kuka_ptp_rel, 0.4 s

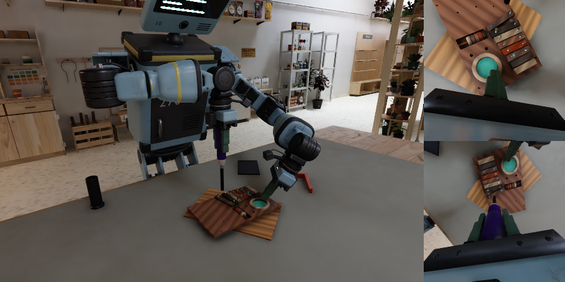R joints 108 20 -89 101 -92 91 -5, 447 -39 220, 0 1 -100, 100 -7 0, 34. L joints 79 12 -63 50 86 -89 -100, 533 73 44, -35 -41 -84, -76 64 0, 0. Torso joints 456. Base. Camera 1022 -445 472, -80 51 -31, 55 83 -3

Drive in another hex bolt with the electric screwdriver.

R: GRIP(20.2)
L: GRIP(0.2)
